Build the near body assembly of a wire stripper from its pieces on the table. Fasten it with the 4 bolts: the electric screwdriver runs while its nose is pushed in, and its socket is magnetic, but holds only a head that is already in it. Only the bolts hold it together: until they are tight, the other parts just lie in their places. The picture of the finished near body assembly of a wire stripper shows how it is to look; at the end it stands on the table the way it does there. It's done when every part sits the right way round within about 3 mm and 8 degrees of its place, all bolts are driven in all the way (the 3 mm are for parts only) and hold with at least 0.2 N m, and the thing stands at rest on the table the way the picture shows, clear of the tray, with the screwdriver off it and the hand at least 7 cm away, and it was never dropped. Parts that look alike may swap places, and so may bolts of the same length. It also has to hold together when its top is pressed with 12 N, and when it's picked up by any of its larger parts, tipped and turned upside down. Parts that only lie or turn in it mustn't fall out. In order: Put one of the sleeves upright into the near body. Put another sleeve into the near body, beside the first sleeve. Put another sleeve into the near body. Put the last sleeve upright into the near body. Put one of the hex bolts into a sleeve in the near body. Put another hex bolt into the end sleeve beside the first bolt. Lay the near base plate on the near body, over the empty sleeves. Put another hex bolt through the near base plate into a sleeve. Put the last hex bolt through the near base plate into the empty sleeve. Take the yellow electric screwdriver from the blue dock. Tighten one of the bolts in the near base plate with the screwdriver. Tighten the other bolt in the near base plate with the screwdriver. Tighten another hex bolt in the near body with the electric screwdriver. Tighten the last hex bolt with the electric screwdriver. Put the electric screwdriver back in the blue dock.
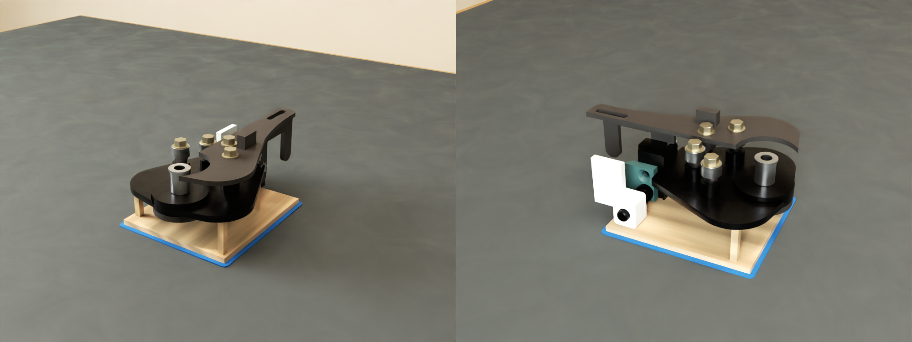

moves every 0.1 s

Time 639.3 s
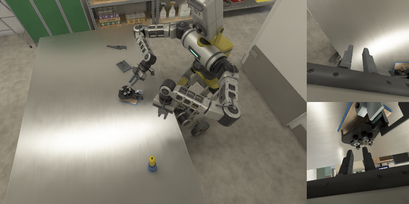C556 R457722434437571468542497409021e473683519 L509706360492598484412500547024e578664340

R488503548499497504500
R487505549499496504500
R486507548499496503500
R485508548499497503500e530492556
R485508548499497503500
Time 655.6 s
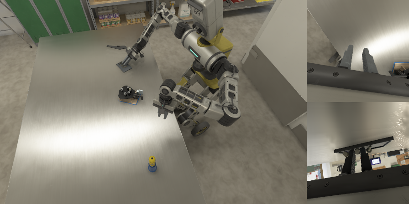C556 R438743501433557453557500418013e516679577 L509706360492598484412500547024e578665340

R500493500
R500487497501502498500
R502483487505506493500
R505481474509510486500
R508482464511513480500
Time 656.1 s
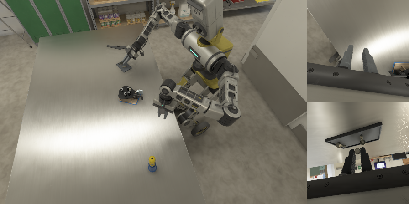C556 R438736496436567462551500414013e511677574 L509706360492598484412500547024e578665340

R509483459512515478500e440476457
R510484457511516477500
R510485457510517476500e447468437
R510486457508517475500
R509484456507517476500
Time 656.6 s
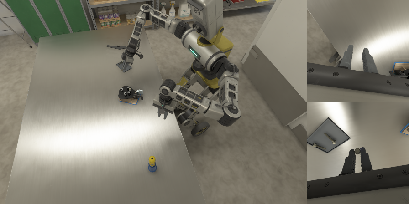C556 R443728474464593492523501403013e483663546 L509706360492598484412500547024e578664340

R510486455505516475500
R510487455503516475500
R511487455501516475500
R511487456500516475500
R511488456499516475500
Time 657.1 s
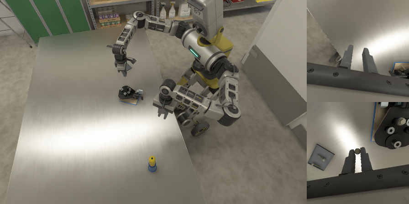C556 R449720450509600502494502400013e473660514 L509706360492598484412500547024e578664340

R510490457497516476500
R509493460496516478500
R506497466496513482500
R503503478497509488500
R502506489498505494500
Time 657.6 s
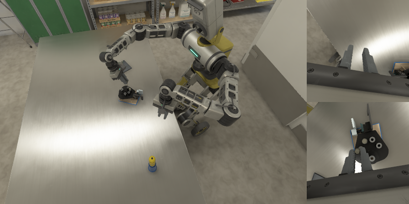C556 R453717431542590491472503404013e474667493 L509706360492598484412500547024e578664340

R500504496
R499502499500501500500
hold
hold
R500500501
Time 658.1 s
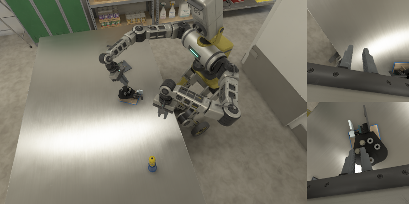C556 R453719430544589488469503405013e474668492 L509706360492598484412500547024e578664340

hold
hold
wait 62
R500501500
R501503500
R501506501
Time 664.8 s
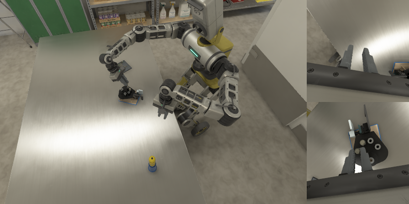C556 R453720430544589488469503405013e474668492 L509706360492598484412500547024e578664340

R501506501
hold
R501502500
R500502500
R500503500
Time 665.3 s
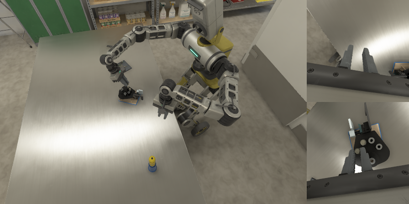C556 R453722430544589488469503405013e474669493 L509706360492598484412500547024e578664340

R500503499
R500503499
R500504500
R500505500
R500506500
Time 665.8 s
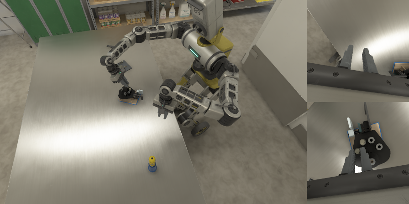C556 R453724430544589488469503405013e474670493 L509706360492598484412500547024e578664340

R500505500
R500503500
R500502500
R500502500
R500502500
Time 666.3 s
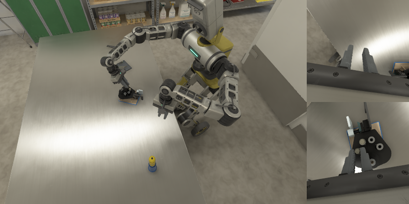C556 R453725430544589488469503405013e474671493 L509706360492598484412500547024e578664340

R500502500
R500502500
R500502500
R500502500
R500502500
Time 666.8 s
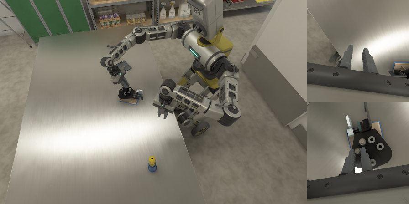C556 R453726430544589488469503405013e474672493 L509706360492598484412500547024e578664340

R500503500
R500504500
R500503500
hold
hold
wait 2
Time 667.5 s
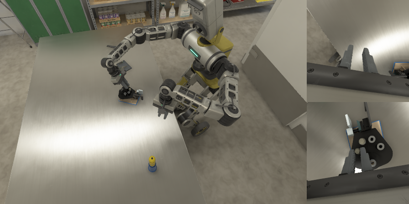C556 R453728430544589488469503405013e474672493 L509706360492598484412500547024e578664340

Re500511500
Le500501500
R500501500e500506499
Le500497500
hold
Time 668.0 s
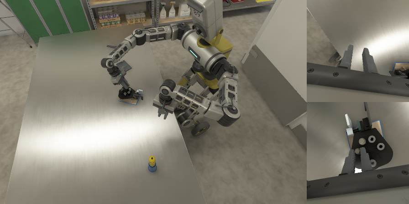C556 R453728430544589488469503405013e474675493 L508706360492598484412500547024e578665340

hold
hold
hold
hold
hold
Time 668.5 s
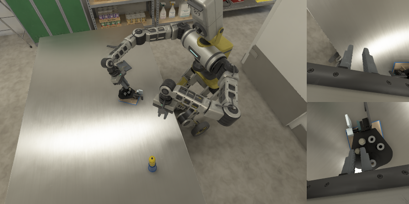C556 R453728430544589488469503405013e474674493 L509706360492598484412500547024e578665340

hold
hold
hold
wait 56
R500500500500500500514
R500500500500500500506
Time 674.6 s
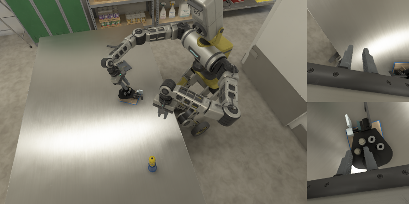C556 R453728430544589488469503405027e474674493 L509706360492598484412500547024e578665340

hold
hold
R499497500
R498492500
R497485504
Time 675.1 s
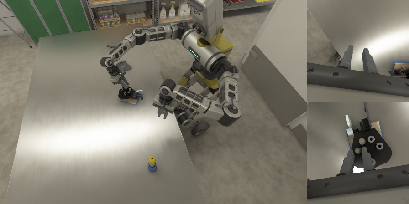C556 R453726430544589488469503405019e474674492 L509706360492598484412500547024e578665340

R494479512501500502500
R491479525501500503504
R488485538501500504500
R486493549501500505500
R486499553501500505500
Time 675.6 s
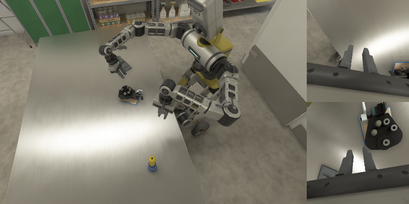C556 R448718445539592490469503405023e472668507 L509706360492598484412500547024e578665340

R487503553502500505500
R487504553502500505500
R487505553502500505500
R487506553501500505500
R487506553501500505500
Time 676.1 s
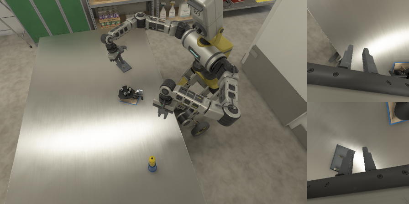C556 R441720474530595492468502405023e475668530 L509706360492598484412500547024e578665340

R487505553502500505500
R487505553502500505500
R486506553502500505500
R486506553502500505500
R487506553502500505500
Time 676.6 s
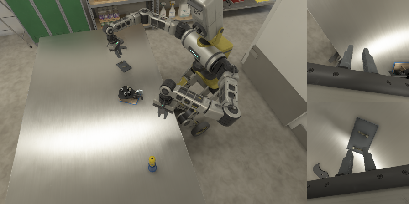C556 R434723502521598494468501405023e482670546 L509706360492598484412500547024e578665340

R488506553502500506500
R487506553501500506500
R486506553501500505500
R486507553502500505500
R486509552502500506500
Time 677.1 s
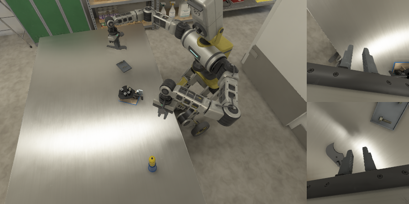C556 R426727533510599497468501405023e489672556 L509706360492598484412500547024e578665340

R487511552502500506500
R487514549502501505500
R489517544502501505500
R491519534501500504500
R495517520501500503500
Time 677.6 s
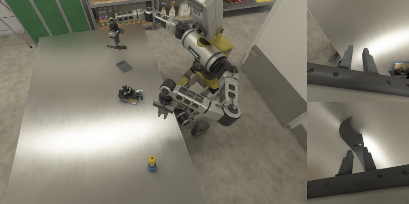C556 R421736556502600499467500406023e492674559 L509706360491598484412500547024e578665340

R497512508501500502500
hold
hold
hold
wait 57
R500504500
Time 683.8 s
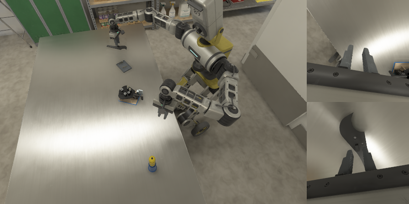C556 R420738557500600500467500406023e492675560 L509706360492598484412500547024e578665340

R500509501
R500512501
R500511500
R500509500
R500508500
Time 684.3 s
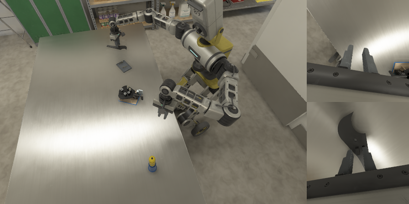C556 R420743557501600500467500406023e491677559 L509706360492598484412500547024e578665340

R500506500
R500504500500500501476
R500503500
hold
hold
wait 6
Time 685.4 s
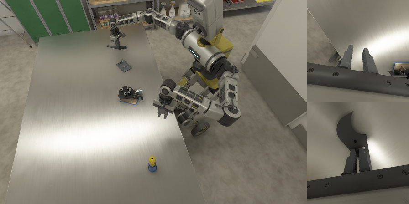C556 R420744557500600500467500406007e492677559 L509706360492598484412500547024e578665340

Re501506500
hold
hold
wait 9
R500498500
R500492500
